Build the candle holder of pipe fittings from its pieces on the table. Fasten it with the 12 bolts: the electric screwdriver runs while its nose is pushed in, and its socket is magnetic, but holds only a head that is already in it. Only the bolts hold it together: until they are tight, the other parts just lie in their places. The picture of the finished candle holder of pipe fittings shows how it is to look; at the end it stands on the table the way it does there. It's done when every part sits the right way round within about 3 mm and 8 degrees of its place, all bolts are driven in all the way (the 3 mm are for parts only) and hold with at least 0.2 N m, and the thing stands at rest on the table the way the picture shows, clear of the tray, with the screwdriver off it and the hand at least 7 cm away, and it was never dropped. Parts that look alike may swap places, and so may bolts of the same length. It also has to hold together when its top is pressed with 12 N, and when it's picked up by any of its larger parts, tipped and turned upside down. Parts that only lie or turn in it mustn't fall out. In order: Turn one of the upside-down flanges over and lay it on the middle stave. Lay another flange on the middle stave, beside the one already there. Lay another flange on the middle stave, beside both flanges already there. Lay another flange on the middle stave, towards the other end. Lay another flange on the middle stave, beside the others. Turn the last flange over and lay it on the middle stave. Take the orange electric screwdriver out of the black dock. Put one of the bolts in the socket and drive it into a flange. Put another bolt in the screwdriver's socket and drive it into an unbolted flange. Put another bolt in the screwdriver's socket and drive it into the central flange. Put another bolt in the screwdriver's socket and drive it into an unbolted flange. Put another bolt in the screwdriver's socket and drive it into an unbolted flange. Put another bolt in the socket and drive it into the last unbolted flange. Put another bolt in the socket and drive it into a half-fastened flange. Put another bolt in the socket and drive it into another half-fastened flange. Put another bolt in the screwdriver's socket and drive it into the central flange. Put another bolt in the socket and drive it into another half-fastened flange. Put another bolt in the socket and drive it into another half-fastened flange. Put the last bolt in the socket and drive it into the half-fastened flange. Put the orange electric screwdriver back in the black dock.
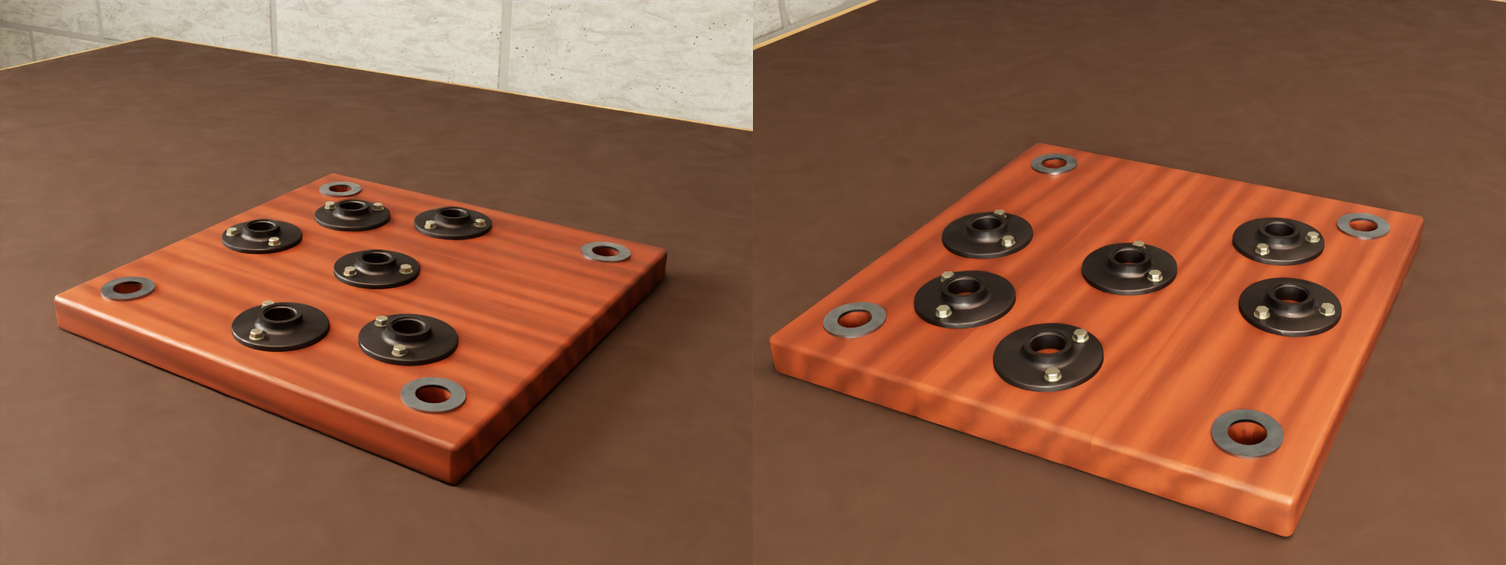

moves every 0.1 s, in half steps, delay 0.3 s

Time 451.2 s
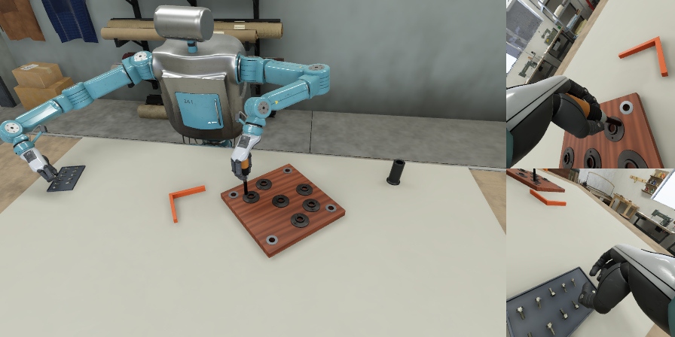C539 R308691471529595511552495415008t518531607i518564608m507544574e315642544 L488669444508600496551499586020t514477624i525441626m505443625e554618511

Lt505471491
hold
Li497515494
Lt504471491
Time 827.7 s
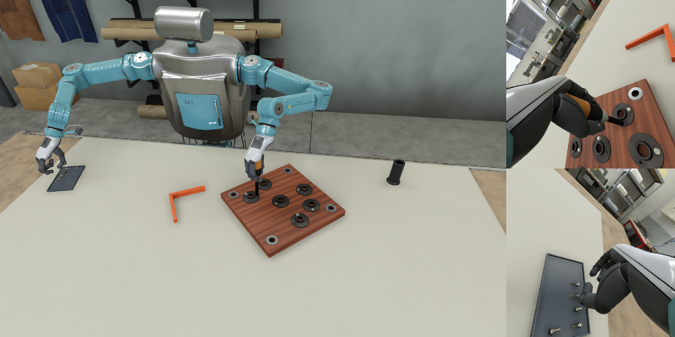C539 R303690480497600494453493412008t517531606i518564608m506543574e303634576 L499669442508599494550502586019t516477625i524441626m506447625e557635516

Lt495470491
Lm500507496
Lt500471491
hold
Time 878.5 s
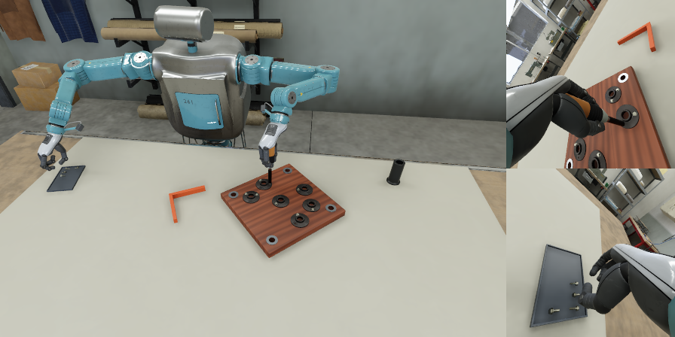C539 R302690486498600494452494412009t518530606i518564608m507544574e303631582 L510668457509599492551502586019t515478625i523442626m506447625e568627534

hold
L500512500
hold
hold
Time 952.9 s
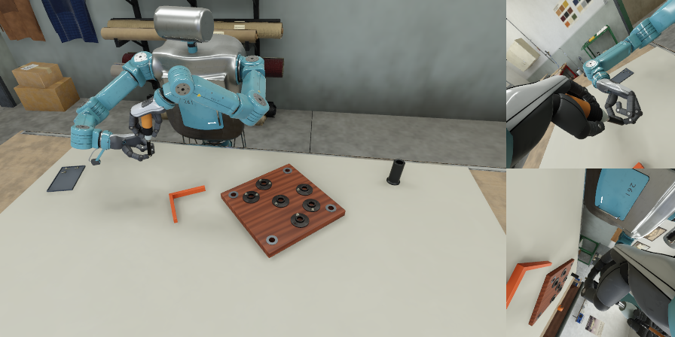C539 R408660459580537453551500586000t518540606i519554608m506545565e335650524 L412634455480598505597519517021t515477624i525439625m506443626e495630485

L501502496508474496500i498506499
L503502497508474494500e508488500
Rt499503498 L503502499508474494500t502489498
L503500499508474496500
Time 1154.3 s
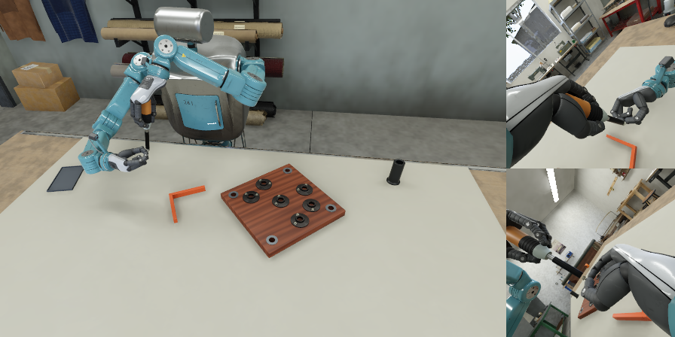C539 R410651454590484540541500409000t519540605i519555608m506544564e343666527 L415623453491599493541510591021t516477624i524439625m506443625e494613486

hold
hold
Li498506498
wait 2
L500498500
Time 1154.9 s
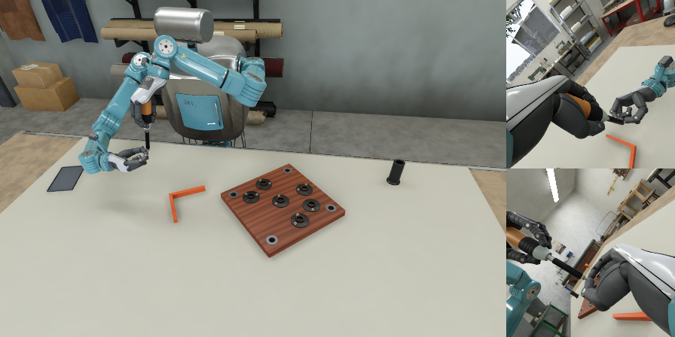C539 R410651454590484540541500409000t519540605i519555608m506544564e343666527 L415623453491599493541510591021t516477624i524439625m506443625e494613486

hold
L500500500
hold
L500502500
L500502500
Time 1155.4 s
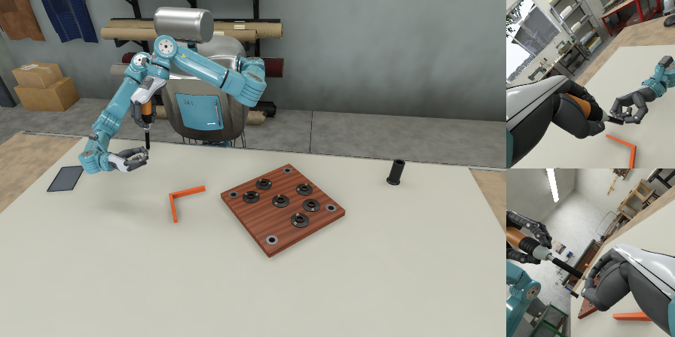C539 R410651454590484540541500409000t519540605i519555608m506544564e343666527 L415623453491599493541510591021t516477624i523439625m506443625e494613486

L500502500
hold
hold
L498498499
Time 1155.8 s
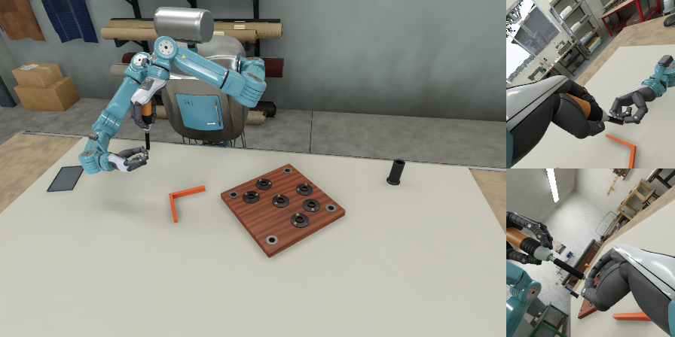C539 R410651454590484540541500409000t519540605i519555608m506544564e343666527 L415623453491599493541510591021t516477624i523439625m506443625e494613485

hold
L500500500
hold
hold
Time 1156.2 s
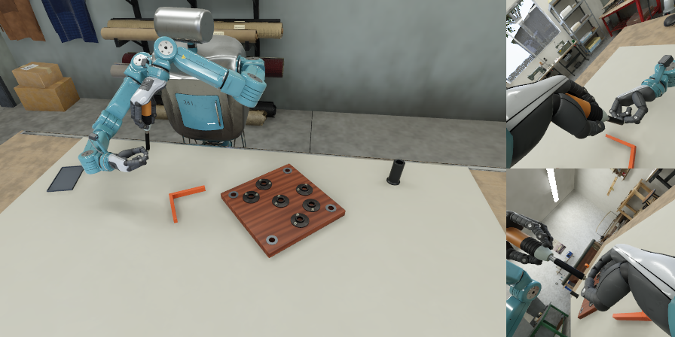C539 R410651454590484540541500409000t519540605i519555608m506544564e343666527 L415624453491599494541510591021t516477624i523439625m506443625e494613485

L499500502
Lt500489498i499505498
hold
L500498500
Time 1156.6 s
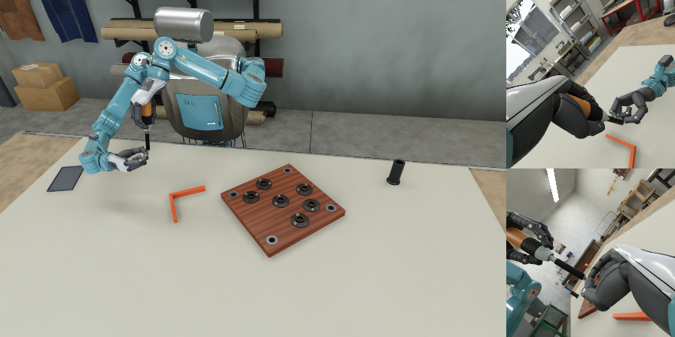C539 R410651454590484540541500409000t519540605i519555608m506544564e343666527 L415624453491599494541510591021t516477624i523439625m506443625e494613485

L500496500i500505499
L502488501
L502482501
L503480497
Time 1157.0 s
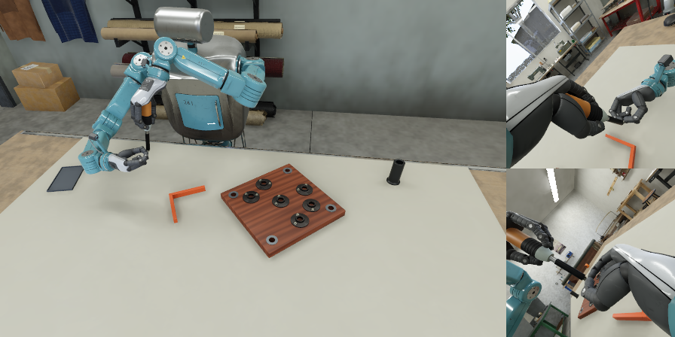C539 R410651454590484540541500409000t519540605i519555608m506544564e343666527 L415624453491599494541510591021t515477624i523439625m506443625e494614485

L503480490
L500484485
L500488487
L500494494
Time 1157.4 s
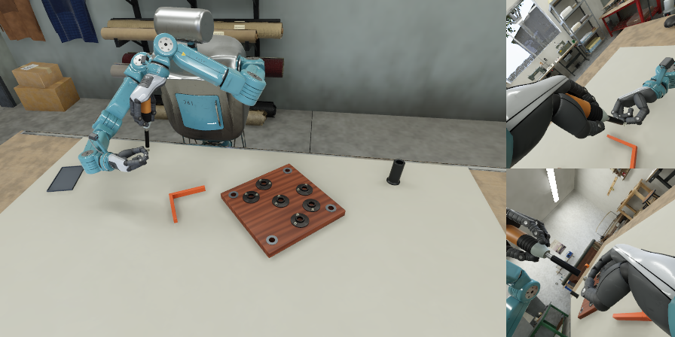C539 R410651454590484540541500409000t519540605i519555608m506544564e343666527 L416621453491599494541510591021t515477624i524439625m506443625e493612486

hold
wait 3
L500498500t501490498
hold
hold
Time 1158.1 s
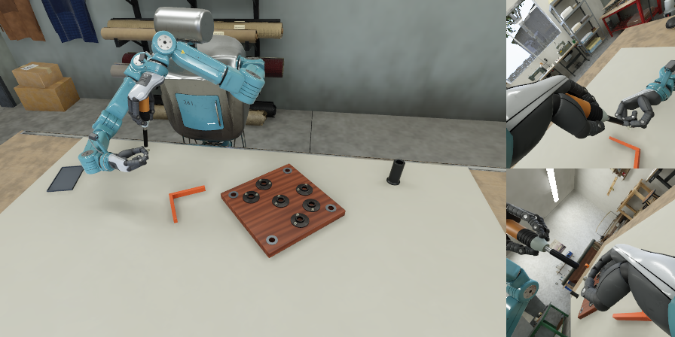C539 R410651454590484540541500409000t519540605i519555608m506544564e343666527 L416619450491599494541510591021t515477624i524439625m506443625e492611486

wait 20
Lt502489498
hold
hold
Li498506498
Lt501490498
hold
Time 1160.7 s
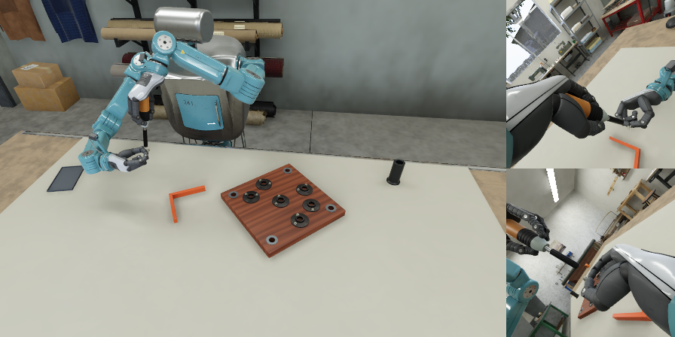C539 R410651454590484540541500409000t519540605i519555608m506544564e343666527 L416619450491599493541510591021t516477624i524439625m506443625e492611486

Li499506498
hold
Rt500503499 Lt500489498
hold
hold
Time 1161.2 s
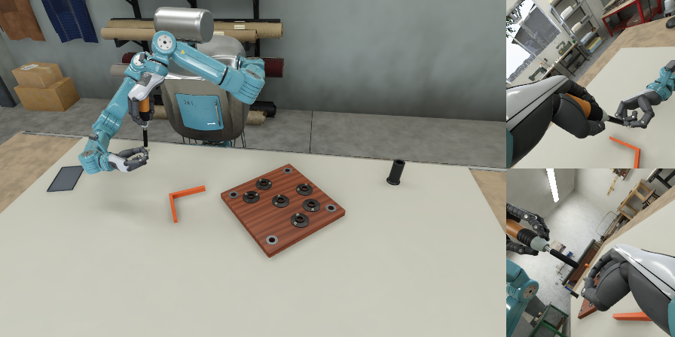C539 R410651454590484540541500409000t519540605i519555608m506544564e343666527 L416619450491599493541510591021t516477624i523439625m506443625e492611486

hold
hold
hold
hold
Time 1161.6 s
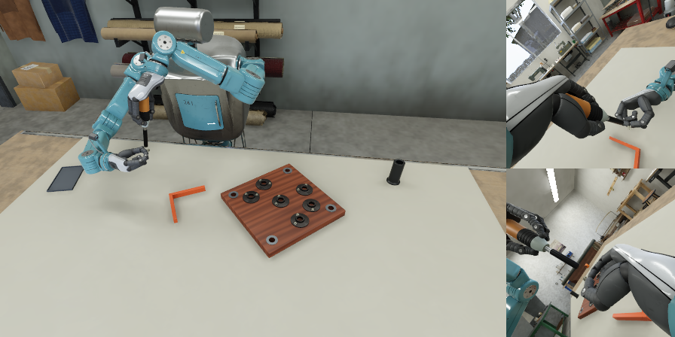C539 R410651454590484540541500409000t519540606i519555608m506544564e343666527 L416619450491599493541510591021t515477624i524439625m506443625e492611486

L499500502
L501504504500498500500
L502510507500494500500
L501514509500492500500
L501516511502492501500
L501514511502494501500
L500508506
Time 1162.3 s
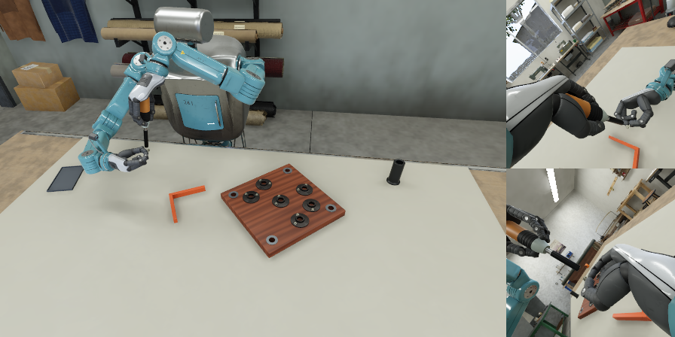C539 R410651454590484540541500409000t519540606i519555608m506544564e343666527 L416620451491599493539510591021t515477624i524439625m506443625e492611486

L499504502500498500500
Li499505499
hold
hold
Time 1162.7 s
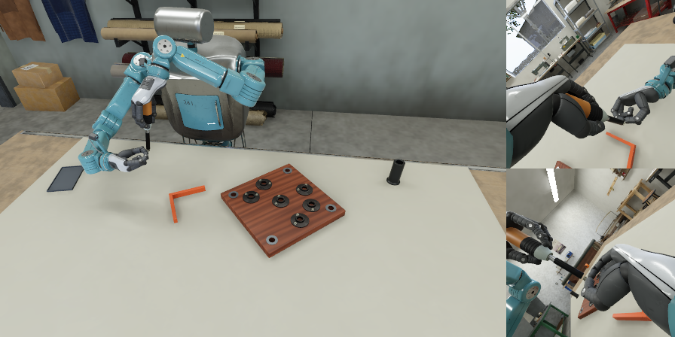C539 R410651454590484540541500409000t519540606i519555608m506544564e343666527 L416623453491599494535509593021t515477624i524439625m506443625e493613486

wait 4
Rt500503498
hold
hold
L501498503
L501500503t500490498
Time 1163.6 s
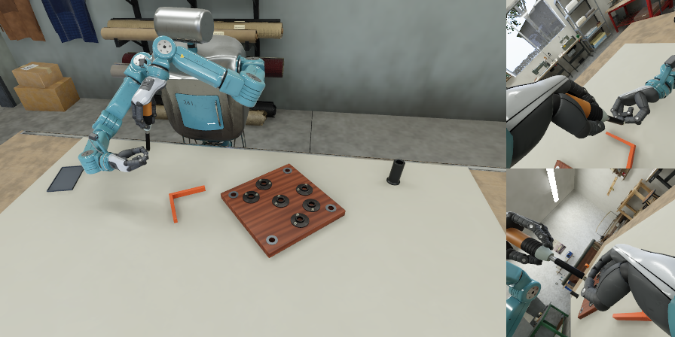C539 R410651454590484540541500409000t519540606i519555608m506544564e343666527 L416624453491599493535509593021t516477624i523439626m506443625e493613486

L499502502
L499502502500502500500
L497502501500506500500
L498500499498510499500
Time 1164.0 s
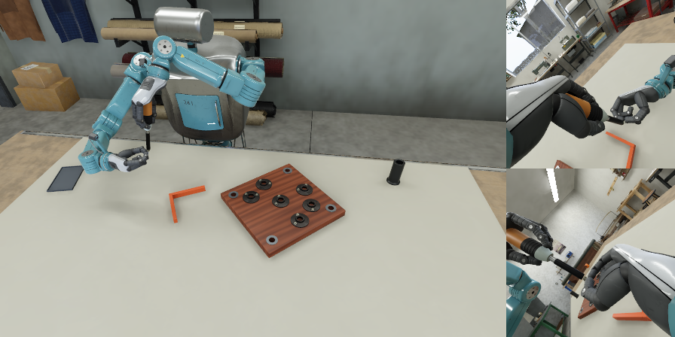C539 R410651454590484540541500409000t519540606i519555608m506544564e343666527 L416624453491599493535509593021t515477624i523439626m506443625e493613486

L498500499498514499500e511500499
L498500499498514499500
hold
L500498500500498500500
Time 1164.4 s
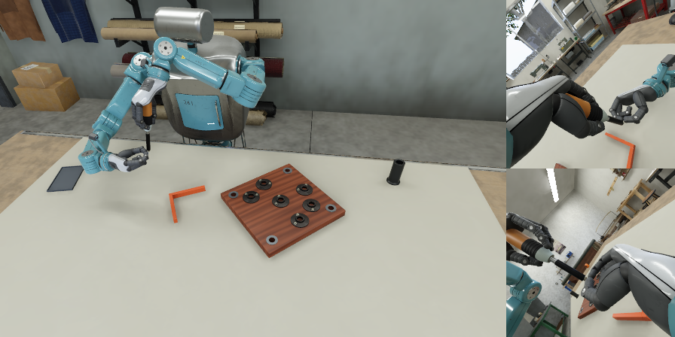C539 R410651454590484540541500409000t519540605i519555608m506544564e343666527 L415624453491599493538510592021t515477624i523439626m506443625e493614485

L504498501501488503500
L504500501501484503500
L501500503502482501500
L499498502504482501500
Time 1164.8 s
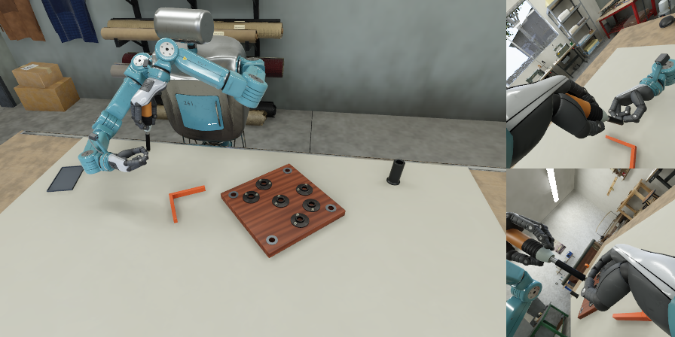C539 R410651454590484540541500409000t519540605i519555608m506544564e343667527 L415624453491599493543510590021t515477624i523439626m506443625e494614485

L499498502504482501500e490484505
L500498500502486501500
L502498501500492500500i500505498e503482505
L501502498500502500500
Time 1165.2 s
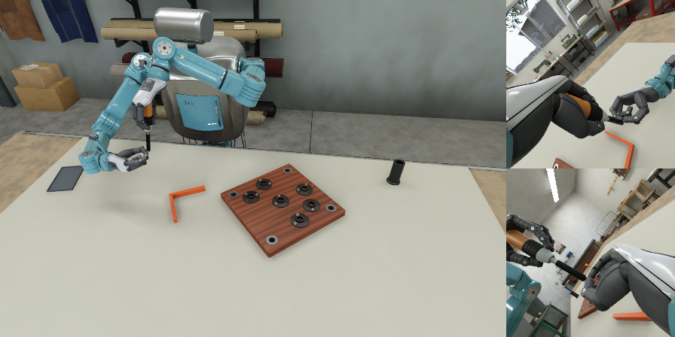C539 R410651454590484540541500409000t519540605i519555608m506544564e343667527 L416625454490599494531509595021t515477624i523439626m506443625e493613485

L501500498498510499500
L500498500498514499500
L499498502498512499500
L499498502498510499500
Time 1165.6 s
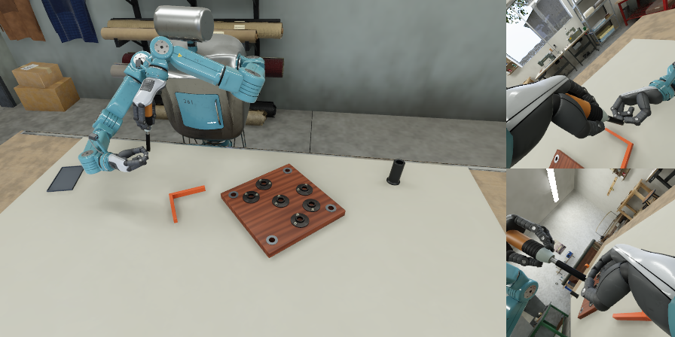C539 R410651454590484540541500409000t519540605i519555608m506544564e344665527 L416625453490599494526508596021t515477624i524439625m506443625e493610486

L500498500
L500494500
L502488501
L503482499
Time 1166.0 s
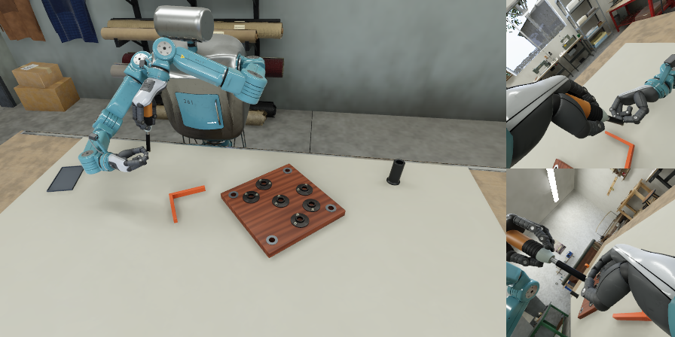C539 R410651454590484540541500409000t519540605i519555608m506544564e344666527 L416625454490599493534510593021t515477624i524439625m506443625e495611486

L502478494
L501480490
L500486485
L500490487
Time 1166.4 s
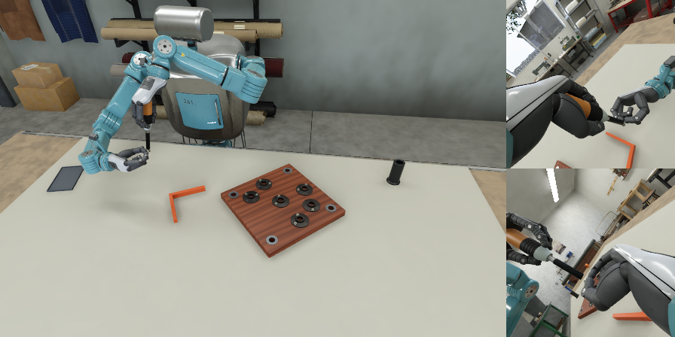C539 R410651454590484540541500409000t519540605i519555608m506544564e344666527 L416623453490599493535510593021t515477624i524439625m506443625e494610486

hold
hold
Lt501489498
hold
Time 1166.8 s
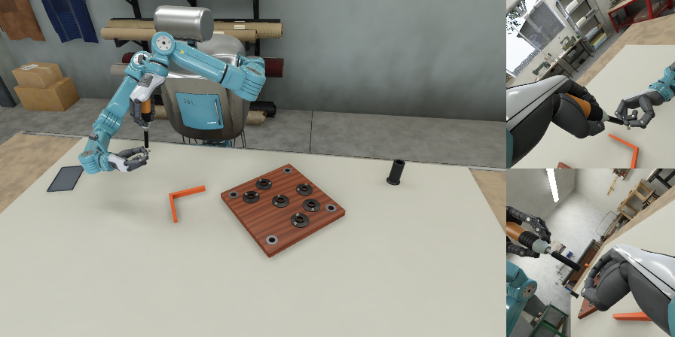C539 R410651454590484540541500409000t519540605i519555608m506544564e344666527 L416620451490599493535509593021t515477624i524439625m506443625e493608487

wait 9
Lt502489498
hold
hold
hold
hold
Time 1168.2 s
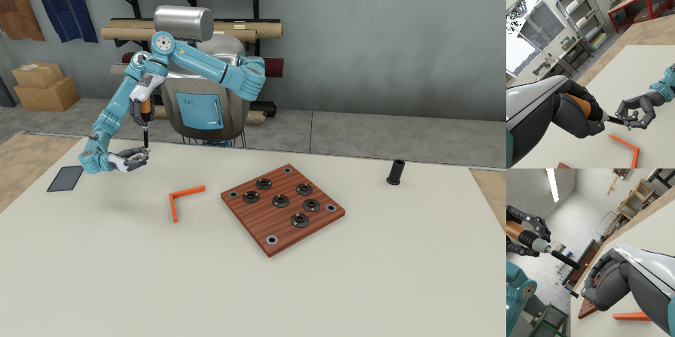C539 R410651454590484540541500409000t519540605i519555608m506544564e344666527 L416620451490599493535510593021t515477624i524439625m506443625e493608487

hold
hold
hold
hold
hold
Lt501490498
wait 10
Lt500489498
hold
hold
hold
hold
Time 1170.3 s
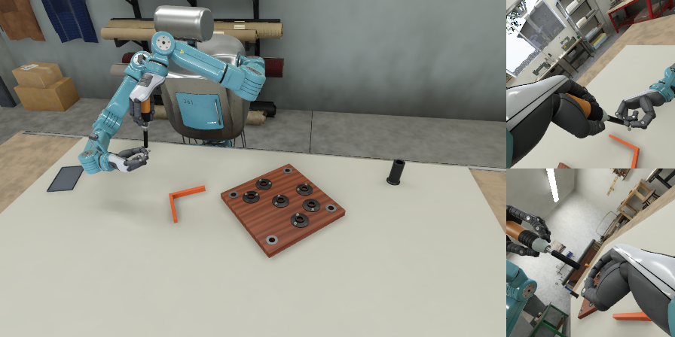C539 R410651454590484540541500409000t519540605i519555608m506544564e344666527 L416620451490599493535510593021t516477624i524439625m506443625e493608487

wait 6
R497502501499500502500 L502500501
R491504501499500504500 L506502502t501489498
R477506506495500509500 L520506504
R459512510492502518500 L537514509503500499500e539506497
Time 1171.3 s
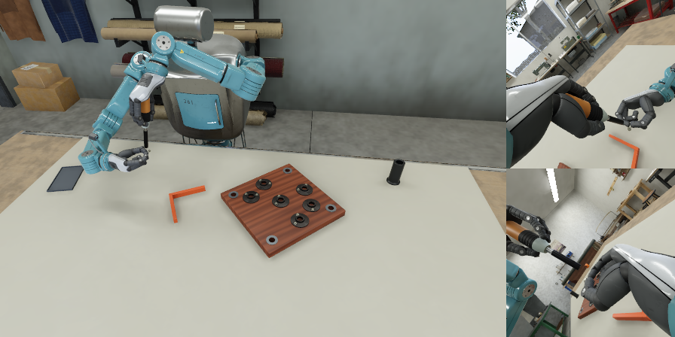C539 R410651454590484540541500409000t519540605i519555608m506544564e344666527 L416620451490599493535510593021t515477624i524439625m506443625e493608487

R438518516487502527500 L559522512503500497500
R416524520485502535500 L575528515503500497500
R404520525482502538500 L586532520503500497500
R401522528481502540500e441460536 L592536522503500497500
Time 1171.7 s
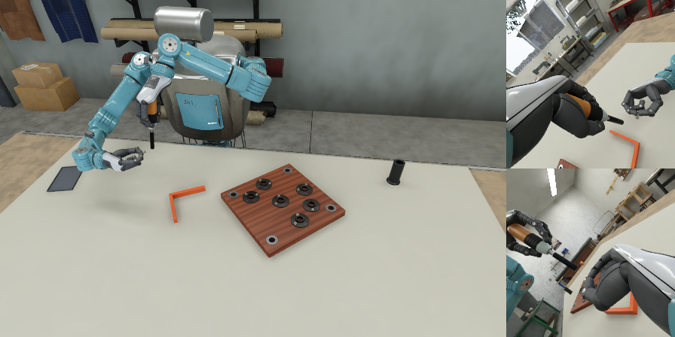C539 R404654456592495540540501408000t519540605i519555608m506544564e340665529 L422622452491599494535509593021t515477624i524439625m506443625e498610486

R400524525481502542500 L592538520504500495500
R398522525481502542500 L592538520504500495500
R400522525481502542500 L592538520506500495500
R402520526481502542500 L594538521506500495500
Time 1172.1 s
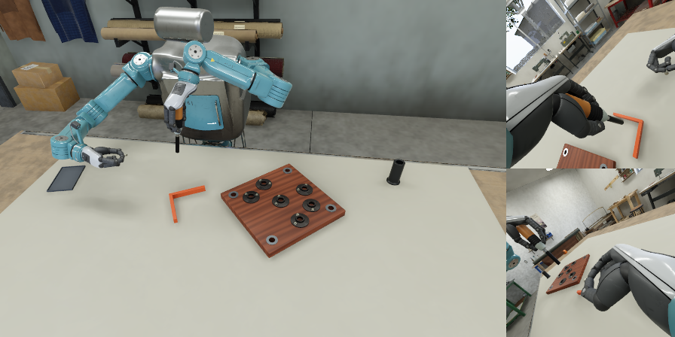C539 R383660462589526536538500407000t519540605i519555608m506544564e327659536 L441630456493600495535507593021t515477624i524439625m506443625e515616487

R404518527482502543500 L594538521i498506498e587522550
R403520528483502541500e463466545 L594538521504500495500
R403522528481502540500 L592538520
R403520528481502542500 L588534521503500497500
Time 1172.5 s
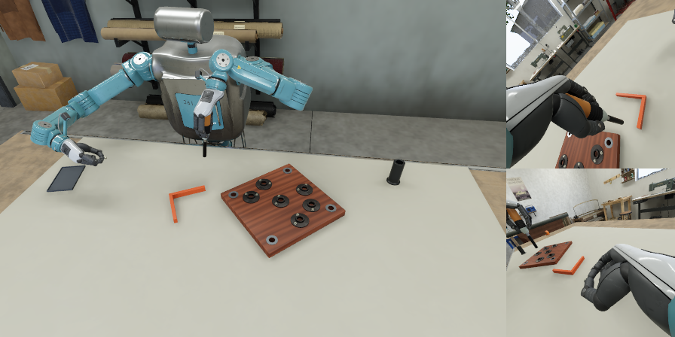C539 R361666467577558529536499407000t519540605i519555608m506544564e317652544 L461638460496600497535504594021t515477624i524439625m506443625e534623494

R403522528482502543500 L580532519503500497500
R404526527483502541500 L564526516503500497500
R408534526481504540500 L545518512503500497500
R414542526481504542500 L525510506
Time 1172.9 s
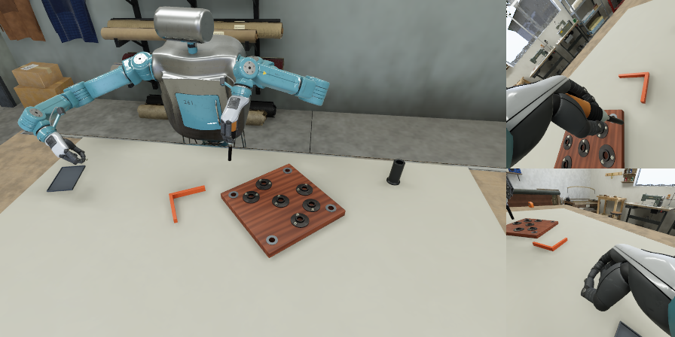C539 R340671473555582518534497406000t519540605i519555608m506544564e310645555 L480647464498600499535502594021t515477624i523439625m506443625e552627508

R425556525482502543500 L512504502
R438568518483502541500
R453572515485502535500
R467568513488502526500 Li499505499
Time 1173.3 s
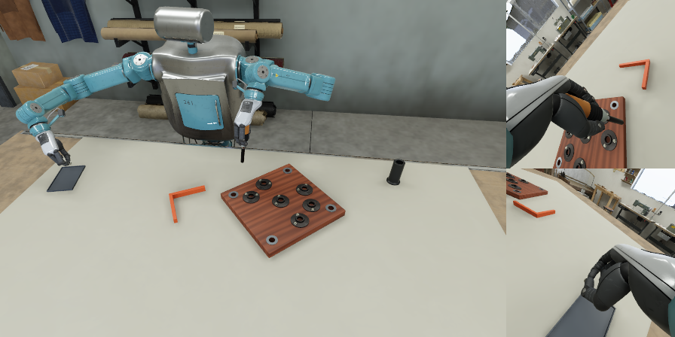C539 R319680479527596505533495406000t519540605i519555608m506544564e306642566 L489650466500600500535500594021t515477624i523439625m506443625e559628517

R481556509493502517500e497496518
R491540503495500509500
R496524501
R499516502
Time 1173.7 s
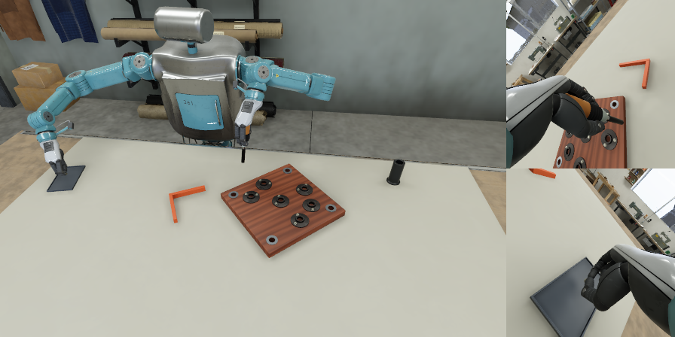C539 R309695481504600495533494406000t519541605i519555608m506544564e304641575 L489650466500600501535499594021t515477624i523438625m506443625e560628518

R500512500
R500510500
Rt500501500i500498500
R501508503502500501500t500500501i500499500
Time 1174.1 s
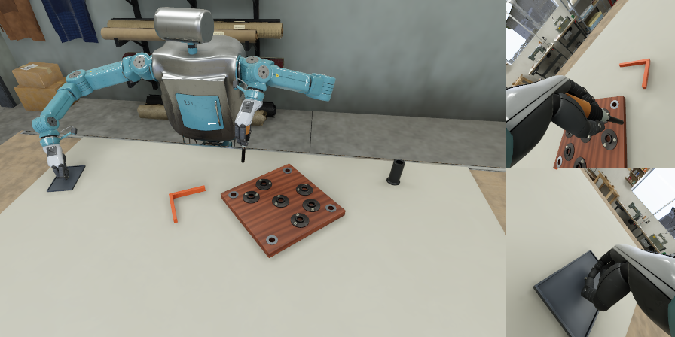C539 R308700481502600493533493406000t519540605i519555607m506544564e304641576 L489650466500600500535500594021t515477624i523438626m506443625e559628518

Rt500499501i500501500
Rt500498500i500502500
Rt500497500i500503500
R500500500t500495500i500505500m500500502
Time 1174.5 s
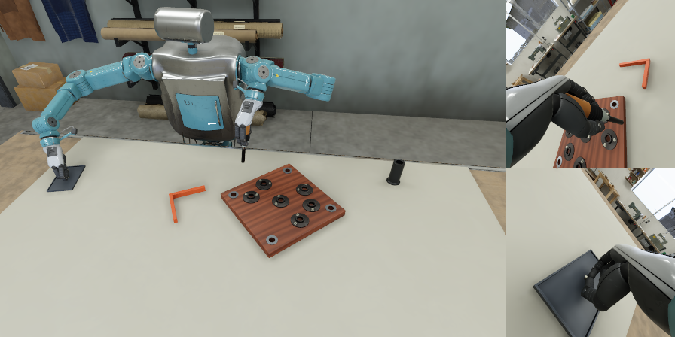C539 R308701482502600494533494406000t519540606i519555607m506544564e304641576 L489651466500600501535499594021t515477624i523438626m506443625e559628518

Rt499495500i499504500m500499506
Rt499496501m500500506
Ri499501501m500500506
Rm500500505
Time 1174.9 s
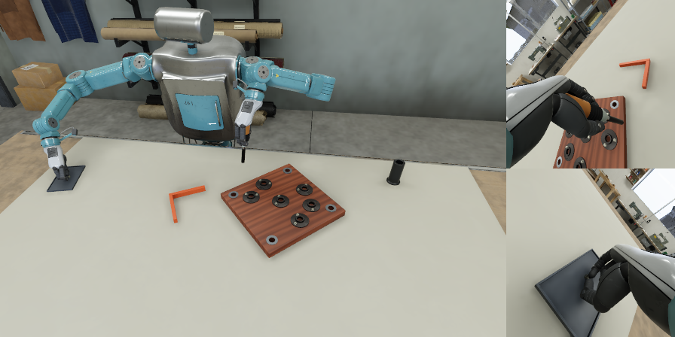C539 R308701482502600494533494406000t519536605i519559607m506544565e304642576 L489650466500600501535499594021t515477624i523438626m506443625e559628518

R500498500t500499500
R500496500t500499500
R500492500
R500484500
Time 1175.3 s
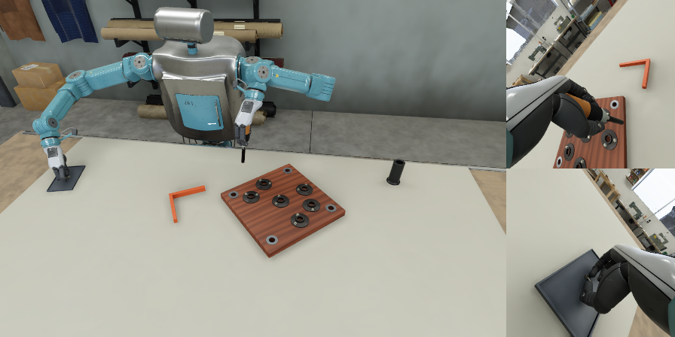C539 R308701482502600494533494406004t518534606i518561608m506543573e304642576 L489650466500600501535499594021t515477624i523438626m506443625e559628518

R500476500
R500468500
R500466500
R500470500
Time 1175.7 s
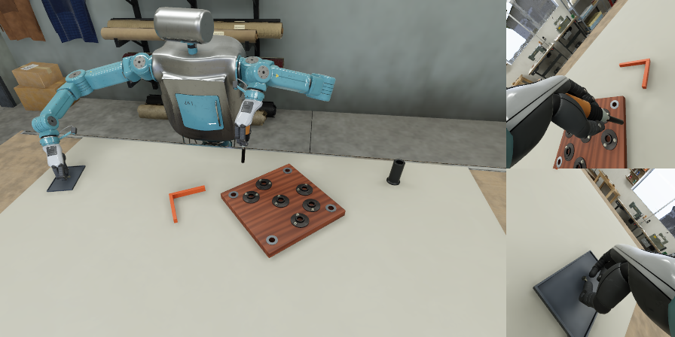C539 R308699482502600494533494406004t518533606i518561608m506543574e304641576 L489650466500600501535499594021t515477624i523438626m506443625e559628518

R499480502
R500488500
R500494500
Lt500490498
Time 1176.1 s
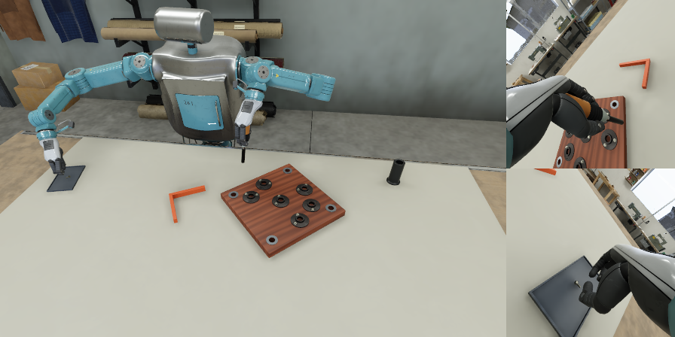C539 R308692482501600494533494406004t518533606i518561608m506543574e304639577 L489650466500600501535499594021t515477624i523438626m506443625e559628518

hold
hold
hold
hold
hold
